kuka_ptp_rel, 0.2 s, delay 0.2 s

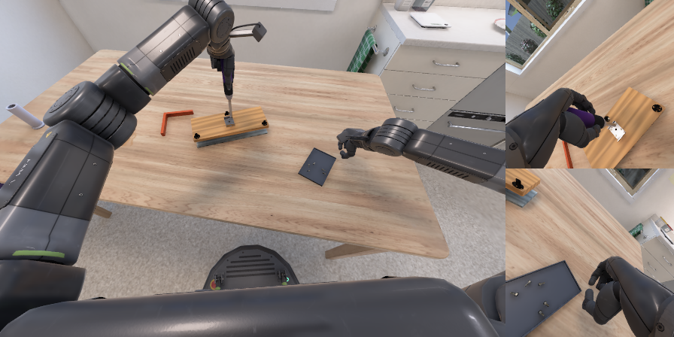R joints 77 75 -89 116 45 -56 63, 471 -353 57, 0 1 -100, 99 -12 0, 1, tips 17 36 106, 18 59 108, 7 44 74, -10 40 66, -21 39 60. L joints 91 10 -68 63 50 -84 42, 659 41 223, -5 7 -100, -100 7 5, 22, tips 19 -29 123, 23 -65 125, 6 -67 125, -10 -42 57, -22 -42 51. Torso joints 240. Base. Head -3 53. Camera 110 -7 554, 53 -3 -85, -6 -100 0

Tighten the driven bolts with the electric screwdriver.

R: GRIP(0.8)
L: GRIP(7.6)
